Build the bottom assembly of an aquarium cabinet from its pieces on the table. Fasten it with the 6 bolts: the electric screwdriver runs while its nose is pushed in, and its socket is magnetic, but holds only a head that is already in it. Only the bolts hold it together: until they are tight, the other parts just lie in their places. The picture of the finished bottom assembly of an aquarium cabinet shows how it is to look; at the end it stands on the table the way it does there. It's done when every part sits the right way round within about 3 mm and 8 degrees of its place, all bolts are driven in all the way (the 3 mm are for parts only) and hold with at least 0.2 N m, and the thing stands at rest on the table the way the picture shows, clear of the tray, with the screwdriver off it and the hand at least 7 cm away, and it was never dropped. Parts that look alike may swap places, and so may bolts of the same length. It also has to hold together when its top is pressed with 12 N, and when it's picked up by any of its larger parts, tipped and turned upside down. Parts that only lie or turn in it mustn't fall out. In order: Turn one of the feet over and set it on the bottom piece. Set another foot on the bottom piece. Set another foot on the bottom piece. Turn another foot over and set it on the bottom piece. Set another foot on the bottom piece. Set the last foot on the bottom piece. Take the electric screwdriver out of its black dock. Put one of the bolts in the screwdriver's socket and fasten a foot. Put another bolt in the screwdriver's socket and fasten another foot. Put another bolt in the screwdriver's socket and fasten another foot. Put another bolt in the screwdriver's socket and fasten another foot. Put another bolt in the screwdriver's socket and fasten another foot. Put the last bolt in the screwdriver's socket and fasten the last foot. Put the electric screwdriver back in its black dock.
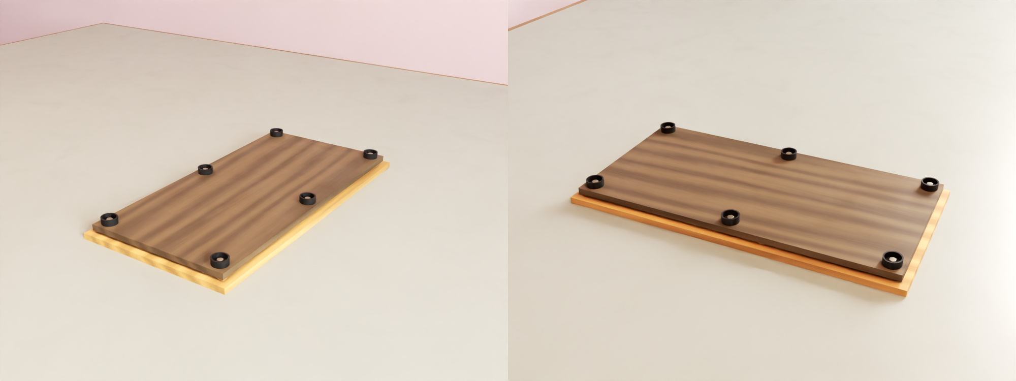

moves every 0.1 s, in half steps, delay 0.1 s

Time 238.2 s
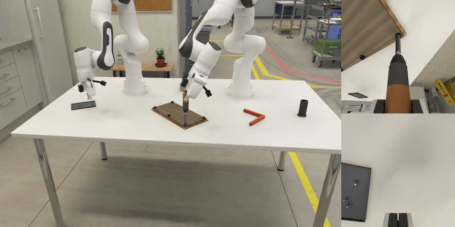C525 R378651627504600497555496416002e417511685 L514630570452588498505500400030e586518650

R530498466498464498500
R533498467496464499500
R537498469496462499500
R535498469496462499500
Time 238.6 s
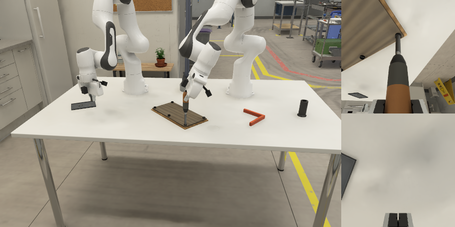C525 R384651620505600497576494435002e418511683 L514630570452588498505500400030e586518650

R538500473498462500500
R538500477498464500500
R539498479496464501500
R541498478496462499500
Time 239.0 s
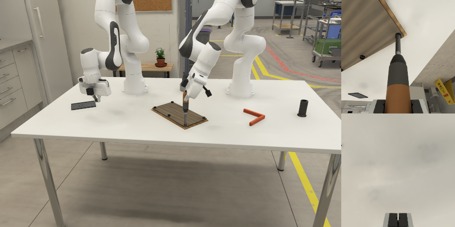C525 R392650614506600497591493459002e419511681 L514630570452588498505500400030e586518650

R541498480496462499500
R542498484496462499500
R544498486496464499500
R544498488496464501500
